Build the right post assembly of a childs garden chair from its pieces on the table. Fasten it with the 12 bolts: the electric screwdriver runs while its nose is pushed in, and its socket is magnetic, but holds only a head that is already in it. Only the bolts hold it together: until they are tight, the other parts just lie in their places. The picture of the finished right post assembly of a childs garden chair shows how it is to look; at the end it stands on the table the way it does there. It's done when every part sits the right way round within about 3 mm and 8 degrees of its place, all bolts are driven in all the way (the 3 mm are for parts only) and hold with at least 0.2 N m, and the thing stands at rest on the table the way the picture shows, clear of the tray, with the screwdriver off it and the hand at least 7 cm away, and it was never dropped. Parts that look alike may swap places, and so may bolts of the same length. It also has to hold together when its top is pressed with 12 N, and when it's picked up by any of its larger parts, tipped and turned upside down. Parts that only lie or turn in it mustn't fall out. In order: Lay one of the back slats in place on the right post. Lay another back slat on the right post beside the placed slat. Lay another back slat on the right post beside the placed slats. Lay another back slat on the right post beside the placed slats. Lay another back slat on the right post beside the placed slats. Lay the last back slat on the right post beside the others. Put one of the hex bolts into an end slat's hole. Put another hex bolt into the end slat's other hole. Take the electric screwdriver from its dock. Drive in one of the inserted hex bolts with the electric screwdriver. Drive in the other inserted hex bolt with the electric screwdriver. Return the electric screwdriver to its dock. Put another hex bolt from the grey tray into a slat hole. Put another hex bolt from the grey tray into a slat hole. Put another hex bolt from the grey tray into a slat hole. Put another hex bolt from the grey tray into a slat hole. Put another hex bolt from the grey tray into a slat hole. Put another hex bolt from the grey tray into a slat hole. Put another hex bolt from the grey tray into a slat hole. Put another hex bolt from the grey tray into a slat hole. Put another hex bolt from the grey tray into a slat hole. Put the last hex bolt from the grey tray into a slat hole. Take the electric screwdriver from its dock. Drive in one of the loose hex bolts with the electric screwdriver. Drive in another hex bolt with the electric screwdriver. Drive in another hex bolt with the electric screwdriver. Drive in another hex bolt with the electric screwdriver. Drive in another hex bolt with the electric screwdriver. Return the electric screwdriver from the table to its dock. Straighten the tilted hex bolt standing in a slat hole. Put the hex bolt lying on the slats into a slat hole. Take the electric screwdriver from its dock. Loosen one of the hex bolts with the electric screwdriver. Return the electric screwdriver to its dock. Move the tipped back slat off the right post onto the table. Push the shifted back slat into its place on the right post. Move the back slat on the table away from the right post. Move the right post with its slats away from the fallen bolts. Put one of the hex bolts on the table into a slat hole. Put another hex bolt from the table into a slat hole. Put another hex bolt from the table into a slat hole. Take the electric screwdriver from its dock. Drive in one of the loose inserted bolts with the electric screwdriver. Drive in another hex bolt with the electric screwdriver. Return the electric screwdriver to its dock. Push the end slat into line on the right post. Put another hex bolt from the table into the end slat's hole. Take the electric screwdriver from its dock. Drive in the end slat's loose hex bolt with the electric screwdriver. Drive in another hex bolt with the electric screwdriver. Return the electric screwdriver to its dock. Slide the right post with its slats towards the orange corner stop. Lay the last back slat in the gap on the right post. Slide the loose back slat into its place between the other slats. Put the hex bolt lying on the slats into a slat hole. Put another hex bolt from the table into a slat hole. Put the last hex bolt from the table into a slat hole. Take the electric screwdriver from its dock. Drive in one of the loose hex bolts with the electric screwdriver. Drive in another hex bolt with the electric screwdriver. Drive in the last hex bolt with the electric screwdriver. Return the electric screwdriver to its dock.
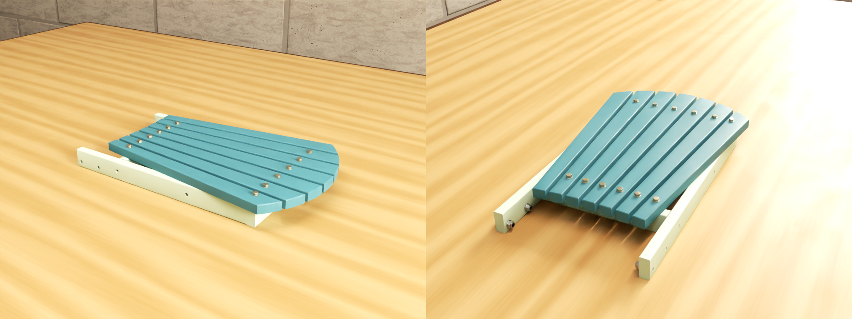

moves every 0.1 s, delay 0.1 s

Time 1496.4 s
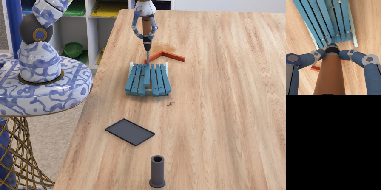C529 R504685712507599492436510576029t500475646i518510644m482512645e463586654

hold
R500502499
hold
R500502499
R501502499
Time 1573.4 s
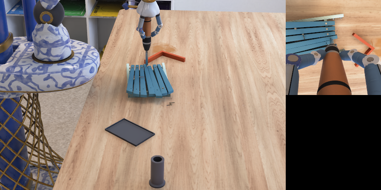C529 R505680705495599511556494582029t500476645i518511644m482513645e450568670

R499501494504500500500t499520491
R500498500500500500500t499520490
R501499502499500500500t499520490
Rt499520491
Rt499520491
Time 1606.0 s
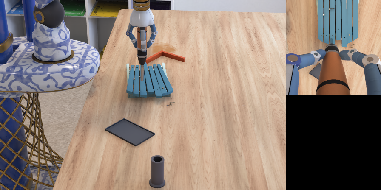C529 R501672653503600508589501454029t500475645i518510644m483513645e433563659

Rt499521490i481490489
Rt499521490
Rt499521490
Rt499521490
Rt499521490
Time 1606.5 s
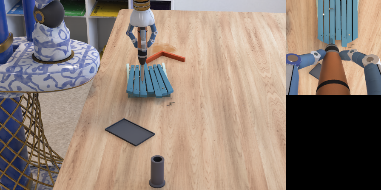C529 R501672653503600508589501454029t500475645i518511644m482513645e433563659

Rt499521490
Rt499521490
Rt499521490
Rt499521490
Rt499521490i481489489
Rt499521490
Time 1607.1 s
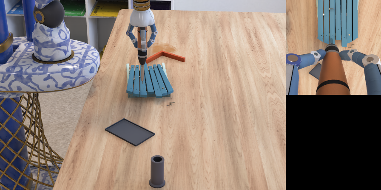C529 R501672653503600508589501454029t500475645i518511644m482513645e433563659

Rt499521490
Rt499521490
Rt499521490
Rt499521490
Rt499521490
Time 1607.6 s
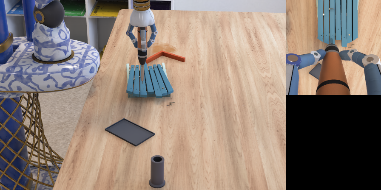C529 R501672653503600508589501454029t500475645i518511644m482513645e433563659

Rt499521490
Rt499521490
Rt499521490
Rt499521490
Rt499521490
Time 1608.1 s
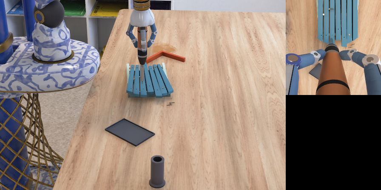C529 R501672653503600508589501454029t500475645i518511644m482513645e433563659

Rt499521490
Rt499521490
Rt499521490
Rt499521490
Rt499521490
Rt499521490
Rt499521490
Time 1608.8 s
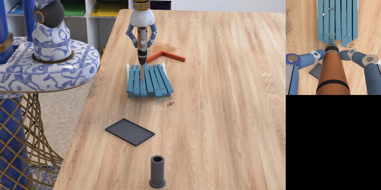C529 R501672653503600508589501454029t500475645i518511644m482513645e433563659

Rt499521490
Rt499521490
Rt499521490
Rt499521490
Rt499521490
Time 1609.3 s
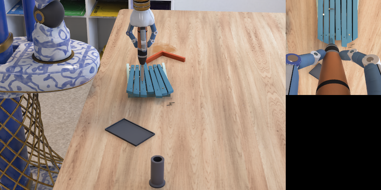C529 R501672653503600508589501454029t500475645i518511644m482513645e433563659

Rt499521490
Rt499521490
Rt499521490
Rt499521490
Rt499521490
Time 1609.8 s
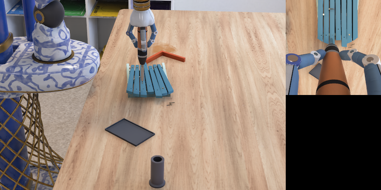C529 R501672653503600508589501454029t500475645i518511644m482513645e433563659

Rt499521490
Rt499521490
Rt499521490
Rt499521490
Rt499521490
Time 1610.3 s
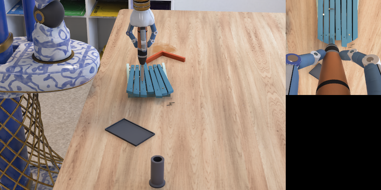C529 R501672653503600508589501454029t500475645i518511644m482513645e433563659

Rt499521490
Rt499521490
R500499500t499521490
R500502501499500500500t499521490
R502507503t499521490m524483483
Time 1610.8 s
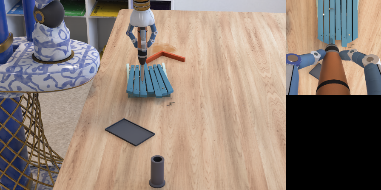C529 R501672653503600508589501454029t500475645i518511644m482513645e433563659

R503508504499499500500t499521490
R502507504t499521490
R501503502499500500500t499521490
Rt499521490
Rt499521490
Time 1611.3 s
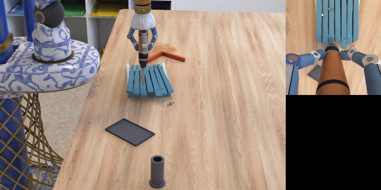C529 R502676655502600506589501455029t500475645i518510644m483513644e435564659

Rt499521490
Rt499521490i481490489
Rt499521490
Rt499521490
Rt499521490
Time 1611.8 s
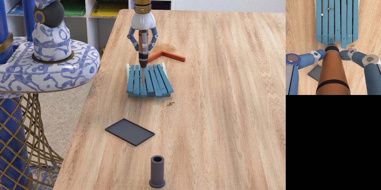C529 R502676655503600506589500455029t500475645i518511644m483513644e435564659

Rt499520490
Rt499520490
Rt499521490
Rt499521490
Rt499520490
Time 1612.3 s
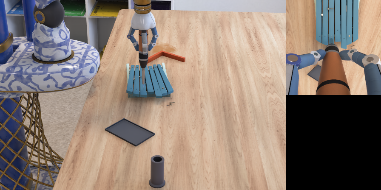C529 R502676655503600506589500455029t500475645i518511644m483513644e435564659

Rt499520490
Rt499520490
Rt499520491
Rt499520491
Rt499520490m523482483
